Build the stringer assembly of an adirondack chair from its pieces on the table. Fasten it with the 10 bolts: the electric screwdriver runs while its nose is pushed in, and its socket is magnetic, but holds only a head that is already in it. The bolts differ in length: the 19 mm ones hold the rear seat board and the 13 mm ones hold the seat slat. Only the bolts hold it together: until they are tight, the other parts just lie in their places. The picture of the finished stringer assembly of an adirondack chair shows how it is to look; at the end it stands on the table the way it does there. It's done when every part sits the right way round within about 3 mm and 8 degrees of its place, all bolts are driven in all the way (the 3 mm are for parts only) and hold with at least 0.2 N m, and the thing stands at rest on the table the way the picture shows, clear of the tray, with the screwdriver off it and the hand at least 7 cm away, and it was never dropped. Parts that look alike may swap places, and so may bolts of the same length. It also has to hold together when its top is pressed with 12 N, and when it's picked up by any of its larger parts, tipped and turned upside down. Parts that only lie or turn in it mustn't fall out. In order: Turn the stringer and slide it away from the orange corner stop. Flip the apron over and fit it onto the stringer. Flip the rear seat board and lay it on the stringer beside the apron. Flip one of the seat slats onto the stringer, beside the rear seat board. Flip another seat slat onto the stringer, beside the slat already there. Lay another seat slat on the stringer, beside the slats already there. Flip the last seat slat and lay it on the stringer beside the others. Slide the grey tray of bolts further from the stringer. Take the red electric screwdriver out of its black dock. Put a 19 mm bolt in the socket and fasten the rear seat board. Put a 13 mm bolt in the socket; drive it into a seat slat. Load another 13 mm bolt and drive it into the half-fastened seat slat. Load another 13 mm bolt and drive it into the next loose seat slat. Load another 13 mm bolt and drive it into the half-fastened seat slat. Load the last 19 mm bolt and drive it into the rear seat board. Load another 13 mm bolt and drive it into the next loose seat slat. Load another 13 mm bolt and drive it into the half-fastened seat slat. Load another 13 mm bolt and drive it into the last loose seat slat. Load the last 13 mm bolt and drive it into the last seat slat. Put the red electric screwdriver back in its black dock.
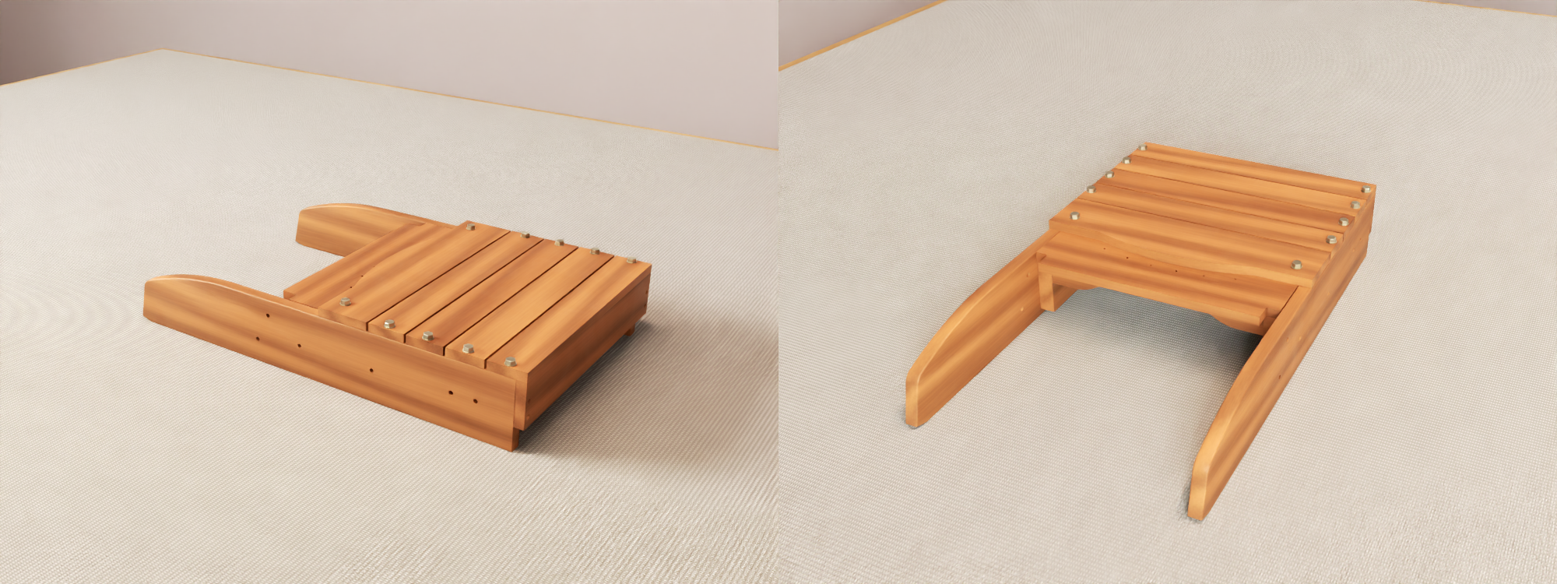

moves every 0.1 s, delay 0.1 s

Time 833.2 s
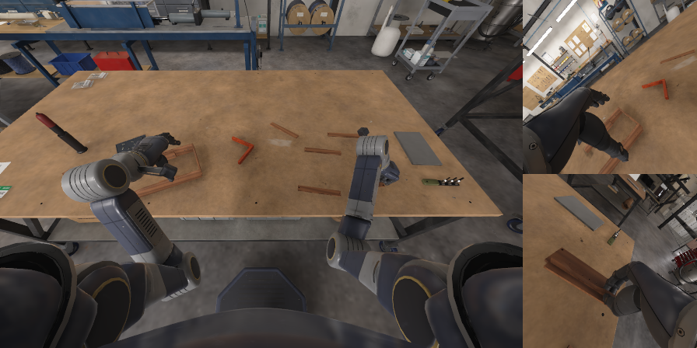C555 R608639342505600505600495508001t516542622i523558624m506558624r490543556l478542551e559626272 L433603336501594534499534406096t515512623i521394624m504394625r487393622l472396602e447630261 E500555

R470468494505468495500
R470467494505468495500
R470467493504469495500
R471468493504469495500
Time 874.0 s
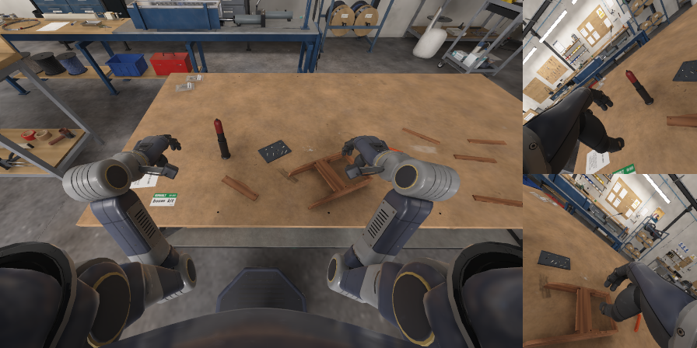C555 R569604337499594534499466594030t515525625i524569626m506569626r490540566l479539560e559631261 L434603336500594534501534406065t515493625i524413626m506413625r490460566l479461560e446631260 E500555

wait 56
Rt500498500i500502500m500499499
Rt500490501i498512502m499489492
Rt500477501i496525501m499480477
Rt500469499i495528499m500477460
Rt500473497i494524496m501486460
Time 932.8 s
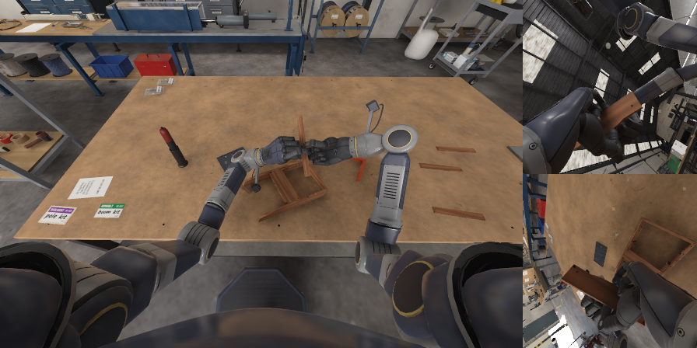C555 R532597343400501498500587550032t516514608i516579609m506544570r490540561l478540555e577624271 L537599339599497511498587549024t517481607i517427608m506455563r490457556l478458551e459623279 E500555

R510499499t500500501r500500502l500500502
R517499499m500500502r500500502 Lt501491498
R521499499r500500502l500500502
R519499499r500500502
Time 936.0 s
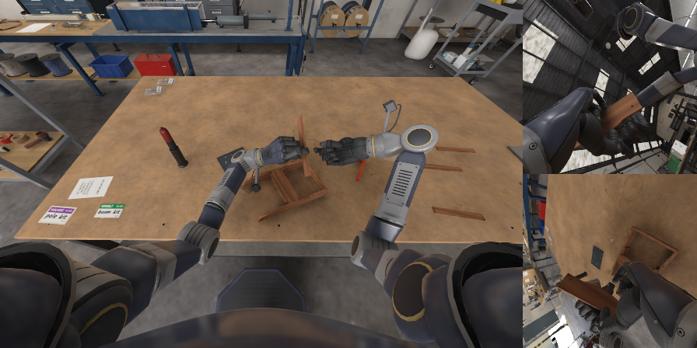C555 R544598343400501498500587550033t515514609i515580609m506544574r490540566l479539560e575624273 L537599339599497511498587549024t516481607i517427608m506455563r490457556l478458551e459623279 E500555

R502499499503499495500e510497500
R505499498507496490500e518494500
R509499497511494485500e524491500
R510498497514493480500e529487499
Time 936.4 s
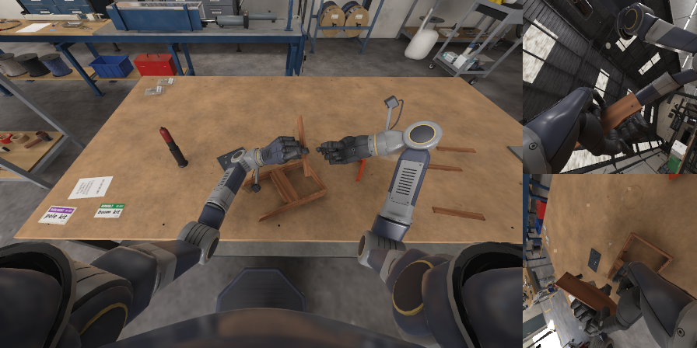C555 R545598343401512495507582557033t515514609i515580609m506544574r490540566l479539560e579623273 L537599339599497511498587549024t516481607i517427608m506455563r490457556l478458551e459623279 E500555

R512499496516492477500e532485497 L499499499501500501500
R512499495517491475500e531484496 L499499499500500504500
R511499495517491475500e527485495 L498498499500501508500
R511499495517491475500 L498497499500501513500
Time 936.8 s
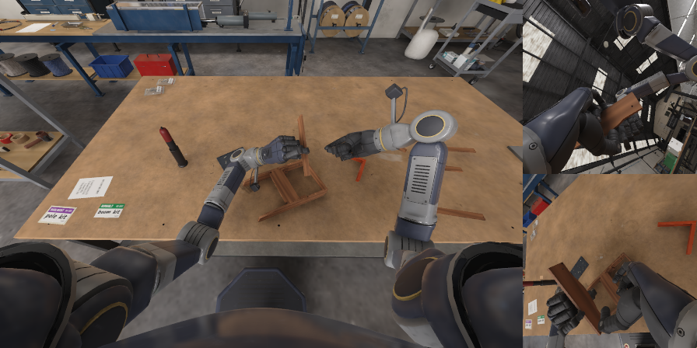C555 R551599341412547490524560576033t515514609i515580609m506544574r490540566l479539560e592617272 L537599339599501511494587549024t516481607i517427608m506455563r490457556l478458551e459623279 E500555

R511500494517491475500 L498496500500501517500
R510500494518491475500 L498496500499502520500
R510500494518491475500 L499496501499502522500
R510501493517491475500e507500488 L499496500500502522500
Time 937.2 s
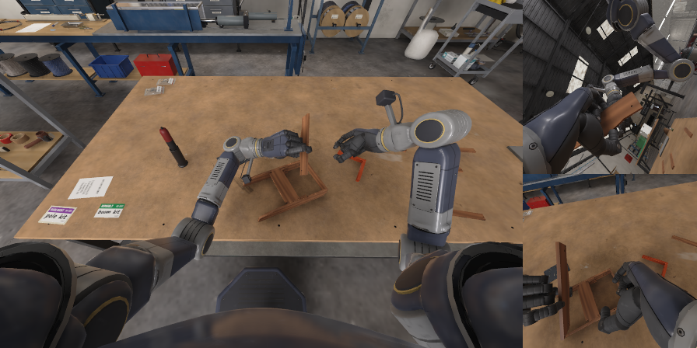C555 R557601340437578497528526592033t515514609i515580609m506544574r490540566l479539560e598614269 L537599339596528508472583548024t516481607i517427608m506455563r490457556l478458551e456622281 E500555

R510501493517491475500 L499495500500501522500
R510502493517491474500 L500495500499501522500
R510502492517491475500 L500496500499502522500
R509503492516491476500 L499497500500502522500
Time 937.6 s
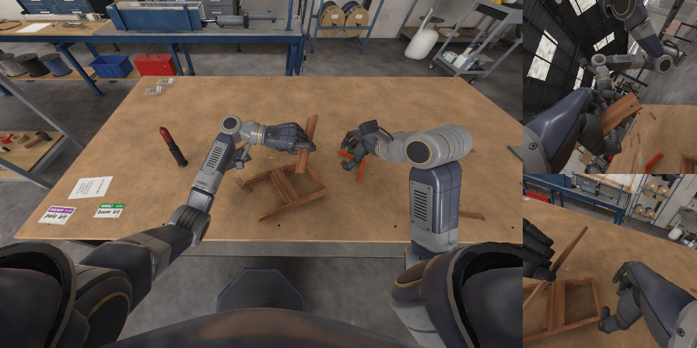C555 R564602338471595514518492598033t515514609i515580609m506544574r490540566l479539560e600615263 L536599340581558506447570548024t516481607i517427608m506455563r490457556l478458551e453617288 E500555

R508503493515492478500e481518473 L499496500500502522500
R506502495512494482500 L500496500500502522500
R504501496508495488500 L501497500500501522500
R502501497505497493500 L502497500499501522500
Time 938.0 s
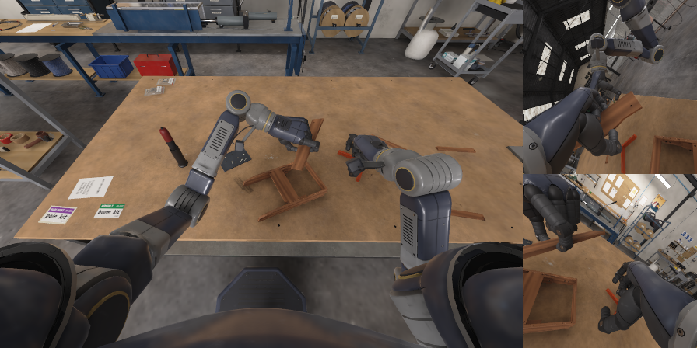C555 R568604336496595531502469595033t515514609i515580609m506544574r490540566l479539560e593622252 L536599340557582503428548550024t516481607i517427608m506455563r490457556l478458551e452608298 E500555

L502497500499502522500
L501498500500502522500
L501498500500502522500
L501500500499500520500e512469514
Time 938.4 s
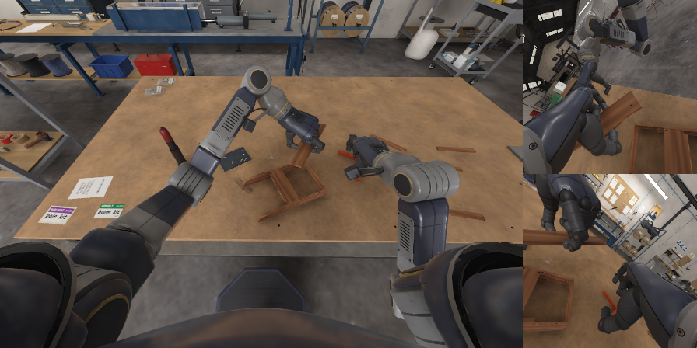C555 R569604336500594534499466594033t515514609i515580609m506544574r490540566l479539560e590624248 L536599341527596501417523551024t516481607i517427608m506455563r490457556l478458551e456595307 E500555

L501504500499498518500
R499499499 L500510499500494515500
L499517499501488510500
L498524500501483506500
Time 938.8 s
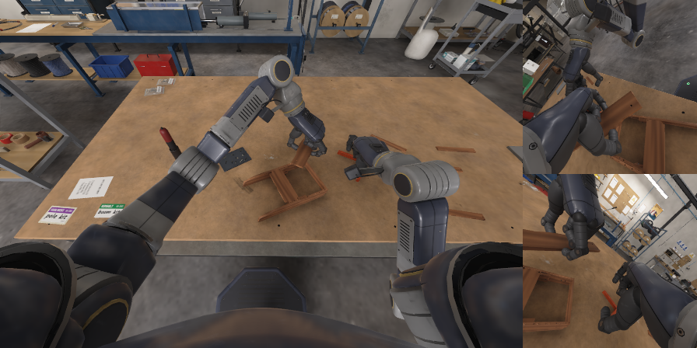C555 R569604336499594534499466594033t515514609i515580609m506544574r490540566l479539560e590624248 L535603341501600500411501545024t516481607i517427608m506455563r490457556l478458551e461586311 E500555

L497530501501480503500
L497533500502479501500
L498533500502478501500
L498532500502478501500t501491497
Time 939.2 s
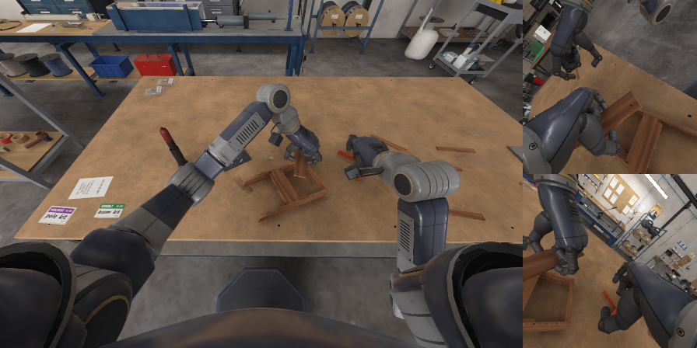C555 R569604336499594534499466594033t515514609i515580609m506544574r490540566l479539560e591624248 L535617342496600502401496516024t516481607i517427608m506455563r490457556l478458551e456596307 E500555

L497532500502478501500
L497533500502478501500
L498533501502479501500
L498533500502481500500e494518484
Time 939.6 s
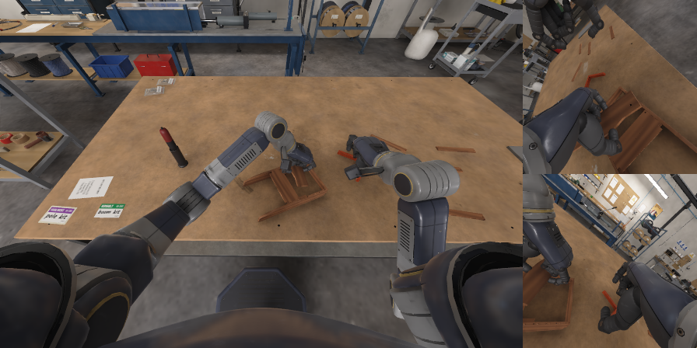C555 R569604336499594534499466594033t515514609i515580609m506544574r490540566l479539560e590624248 L534631343494600502402494482024t517480606i517427608m506455563r490457556l478458551e452607299 E500555

L498532500502484500500
L498530500501489500500
L498528499501495499500t500492498
L499523499
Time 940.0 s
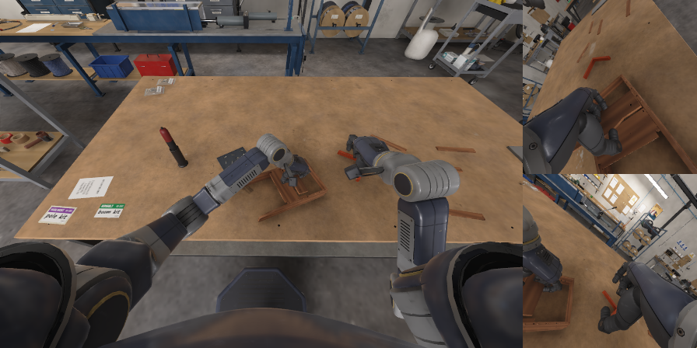C555 R569604336499594534499466594033t515514609i515580609m506544574r490540566l479539560e591624249 L533645343493600502408495462024t517480606i517427608m506455563r490457556l478458551e450614293 E500555

L499516499
L499508499
L499503499
hold
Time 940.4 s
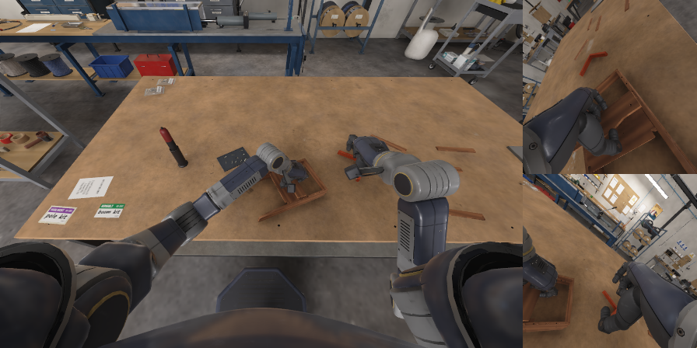C555 R569604336499594534499466594033t515514609i515580609m506544574r490540566l479539560e591624249 L533651343494600503408496462024t517480606i517427608m506455563r490457556l478458551e450617289 E500555

hold
hold
hold
hold
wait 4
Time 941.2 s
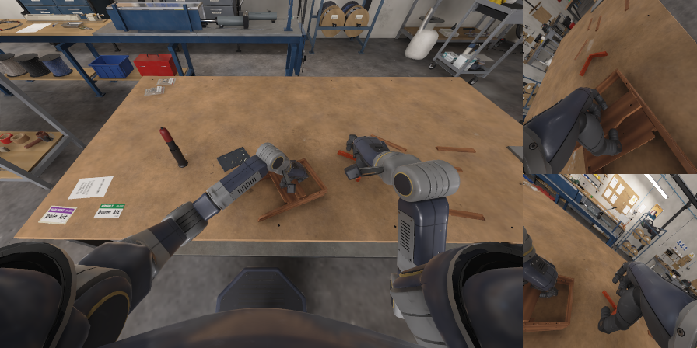C555 R569604336499594534499466594033t515514609i515580609m506544574r490540566l479539560e591624249 L533651343494600503408496462024t517480606i517427608m506455563r490457556l478458551e450617289 E500555

hold
L499500499
L500501499
L500504498
L500506497501501500500
L500506498
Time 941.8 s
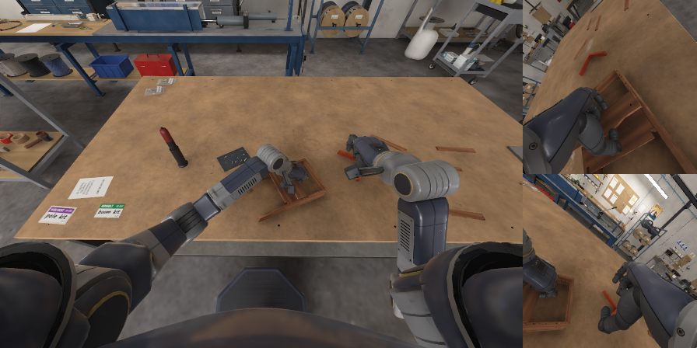C555 R569604336499594534499466594033t515514609i515580609m506544574r490540566l479539560e591624249 L533653343494600503407496462024t517480606i517427608m506455563r490457556l478458551e450617289 E500555

L500505499
L500504498
L499503499
L499501499
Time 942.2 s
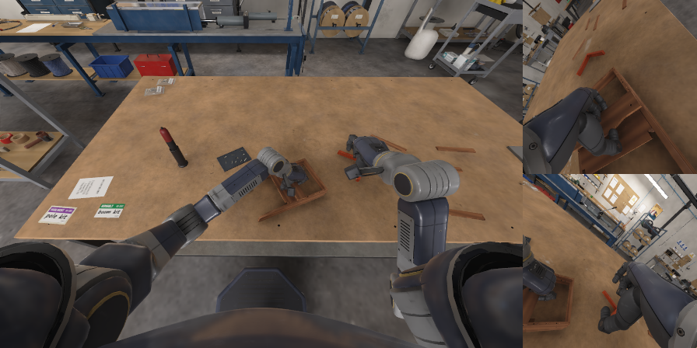C555 R569604336499594534499466594033t515514609i515580609m506544574r490540566l479539560e591624249 L534655343494600504407496463024t517480606i517427608m506455563r490457556l478458551e450618288 E500555

hold
hold
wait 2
Le506504495
hold
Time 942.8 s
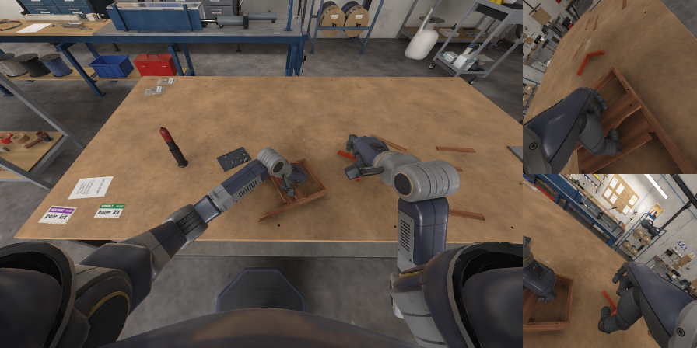C555 R569604336499594534499466594033t515514609i515580609m506544574r490540566l479539560e591624249 L534655343494600504407496463024t517480606i517427608m506455563r490457556l478458551e450618288 E500555

hold
hold
hold
hold
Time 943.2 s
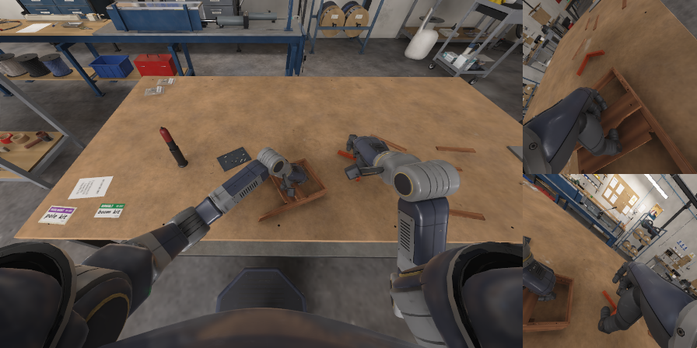C555 R569604336499594534499466594033t515514609i515580609m506544574r490540566l479539560e591624249 L534655343494600504407496463024t517480606i517427608m506455563r490457556l478458551e451619287 E500555

Lt500496499i501505498
Lt501500500i500501500
Lt500502500i500499500
Lt498503500i500498500
Lt497504501i500497500
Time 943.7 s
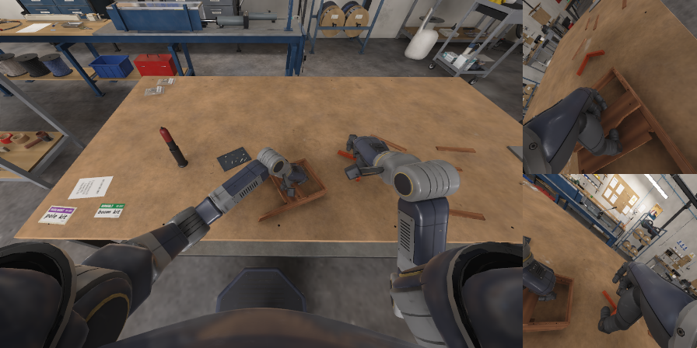C555 R569604336499594534499466594033t515514609i515580609m506544574r490540566l479539560e591624249 L534655343494600504407496463026t518481607i516426608m506455563r490457556l478458551e451619287 E500555

Lt499505503i499494502m500501503r500501502l500501501
Lt500504502i499496502m500500506r500503503l501503503
Lt500502501m500500506r500502506l500501504
Lm500500506r500501504l500501503
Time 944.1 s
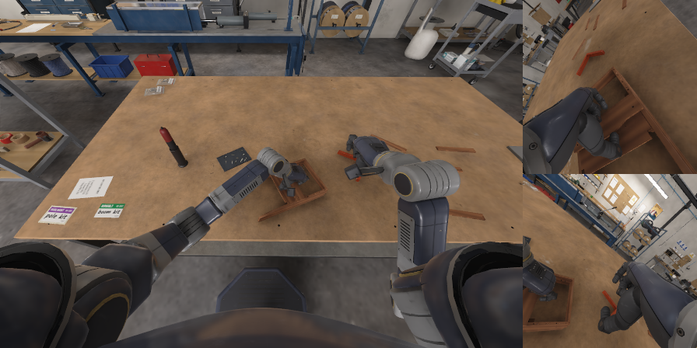C555 R569604336499594534499466594033t515514609i515580609m506544574r490540566l479539560e591624249 L534655343494600504407496463033t516486609i516420610m506456566r490458557l478459552e452619287 E500555

Lt500499500m500501505r500500503l500499504
Lm500501504r500500502l501501505
L499499499m500500503r500500502
Lr500500502
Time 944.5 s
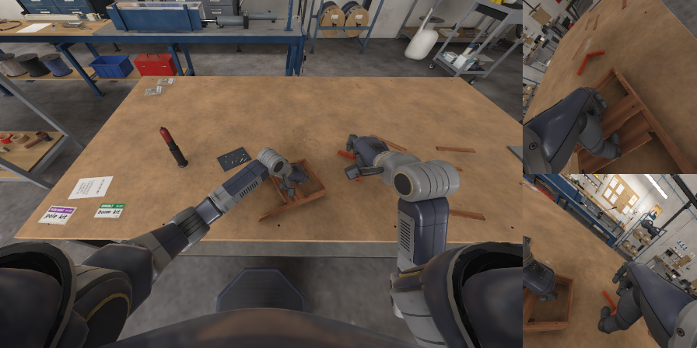C555 R569604336499594534499466594033t515514609i515580609m506544574r490540566l479539560e591624249 L534655343494600504407496463033t516486609i515420610m506457573r490459562l478460557e452619287 E500555

Lm500500501r500500502
L499499499r500500502
Lr500500502
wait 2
L498499499
L497499498
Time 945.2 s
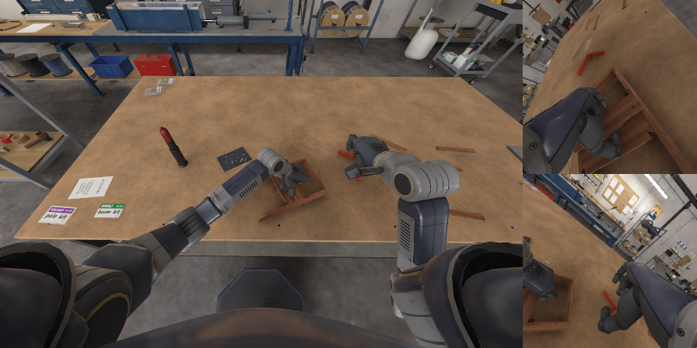C555 R569604336499594534499466594033t515514609i515580609m506544574r490540566l479539560e591624249 L534655343494600504407496463033t516486609i515420610m506456574r490460566l479461559e451619287 E500555

L497500498
L497500498
L497499498
L497499498
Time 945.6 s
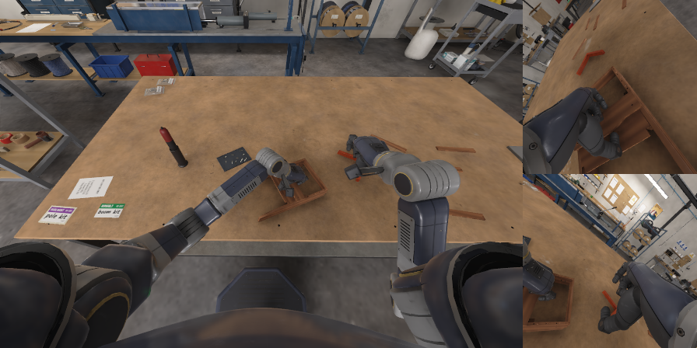C555 R569604336499594534499466594033t515514609i515580609m506544574r490540566l479539560e591624249 L533655342494600504407496463033t516486609i515420610m506456574r490460566l479461559e451619286 E500555

hold
L498499498
L498499498
L498500499
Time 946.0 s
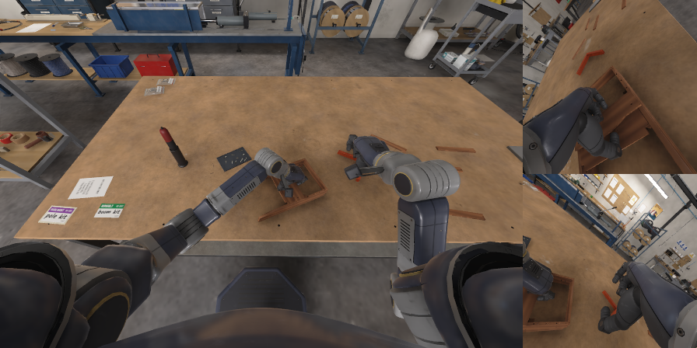C555 R569604336499594534499466594033t515514609i515580609m506544574r490540566l479539560e591624249 L532655342494600504407496463033t516486609i515420610m506456574r490460566l479461559e450620285 E500555

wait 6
L499499499
L500498500
L502497501
L505494501
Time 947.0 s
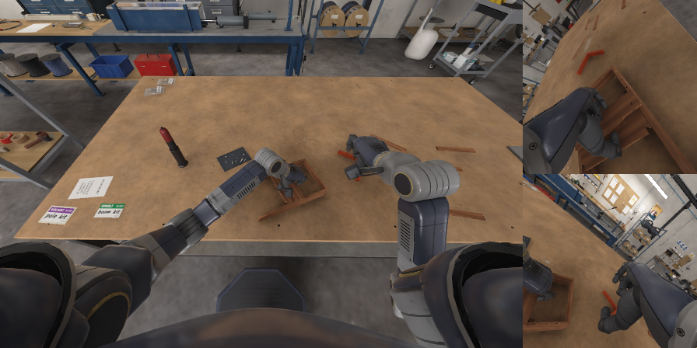C555 R569604336499594534499466594033t515514609i515580609m506544574r490540566l479539560e591624249 L532655342494600504407496463033t516486609i515420610m506456574r490460566l479461559e450620286 E500555

L507491502
L511490504
L515490507
L521492509
